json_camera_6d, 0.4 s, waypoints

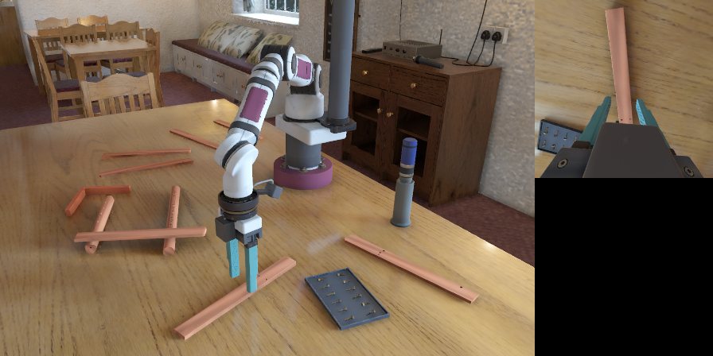R -45 184 850, 2 91 41, -60 -32 73, 46. Camera 550, -1 -91 -41
{"arm": {"position": [-0.045, 0.184, 0.850], "rotation": [-0.800, 0.263, -0.539, -0.600, -0.317, 0.735], "gripper": 0.046}}

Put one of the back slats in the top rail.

{"arm": {"position": [-0.044, 0.201, 0.857], "rotation": [-0.676, 0.312, -0.667, -0.736, -0.270, 0.621], "gripper": 0.046}}
